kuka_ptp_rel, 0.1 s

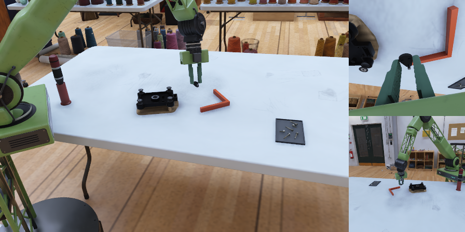R joints -5 43 113 -30 36 -53, 772 -7 84, -10 -31 -95, 99 -10 -7, 23. Torso joints 616. Base. Camera 283 -1081 653, 29 80 -52, 93 -37 -7

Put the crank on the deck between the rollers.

PTP_REL {A1 -0.57, A2 -1.03, A3 1.49, A4 -0.34, A5 0.79, A6 2.99}
GRIP(0.0)
